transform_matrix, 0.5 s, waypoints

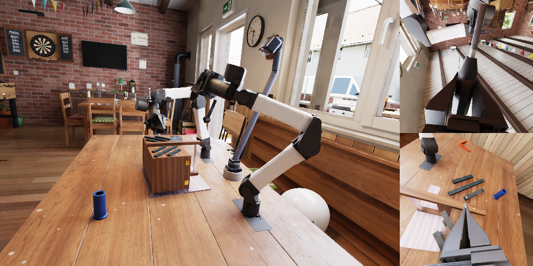R 365 -62 252, -6 81 -59, 82 37 43, 1. L 246 54 442, 35 -92 18, 88 39 27, 34. Camera 474 923 483, -28 -93 -24, -96 27 7
right matrix: -0.564 0.824 -0.057 0.365 0.457 0.370 0.809 -0.062 0.687 0.430 -0.585 0.252; gripper: 0.001
left matrix: 0.316 0.881 0.351 0.246 -0.062 0.388 -0.919 0.054 -0.947 0.269 0.178 0.442; gripper: 0.034

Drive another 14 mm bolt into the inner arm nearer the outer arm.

right matrix: -0.425 0.876 -0.230 0.316 0.364 0.397 0.842 0.009 0.829 0.274 -0.488 0.288
left matrix: 0.316 0.881 0.352 0.245 -0.062 0.390 -0.919 0.054 -0.947 0.268 0.178 0.442; gripper: 0.023
